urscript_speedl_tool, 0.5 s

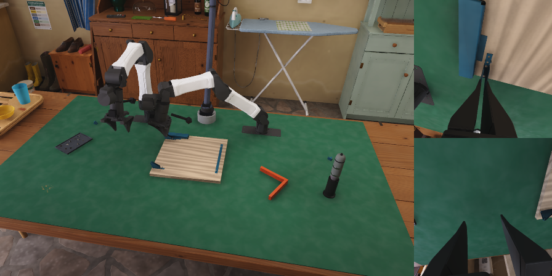R -385 795 1189, -5 97 -25, 98 0 -18, 60. L -196 870 1254, -24 96 16, -17 12 -98, 8. Camera 916, 0 58 82, 100 0 0

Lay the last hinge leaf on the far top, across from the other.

speedl(in_tool([0.000, 0.000, 0.000, 0.00, 0.00, 0.00]), a=5) # right
rq_move(51) # right
speedl(in_tool([0.004, 0.001, 0.006, 0.00, 0.00, 0.00]), a=5) # left
rq_move(255) # left
